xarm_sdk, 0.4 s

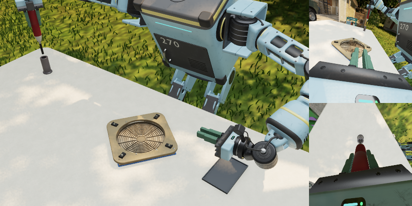R 361 -651 266, -1 -1 -100, -87 49 0, 36. L 450 301 136, 0 -100 -9, -100 0 0, 13. Base. Camera 1144 629 837, -64 -48 -61, -59 81 -2
right.set_servo_cartesian([361.5, -650.5, 266.2, 179.8, -0.5, -119.5])
right.set_gripper_position(275)
left.set_servo_cartesian([450.5, 301.3, 136.3, -179.3, -84.9, -90.8])
left.set_gripper_position(97)
base.move(0.0, 0.0, 0.0)

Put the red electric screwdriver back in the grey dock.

right.set_servo_cartesian([362.9, -649.7, 254.7, 180.2, -0.5, -119.5])
right.set_gripper_position(198)
left.set_servo_cartesian([450.5, 301.6, 136.4, -179.0, -84.9, -91.1])
